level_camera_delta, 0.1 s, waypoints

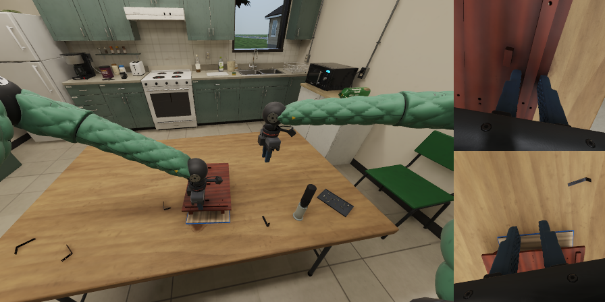R 176 450 556, 0 100 0, 16 0 -99, 25. L -115 607 419, -1 100 0, 3 0 -100, 22. Base. Camera 1490, 0 60 80, 100 0 0

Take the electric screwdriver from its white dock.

R500500500500500500500 L500473500500500500500 B500500500
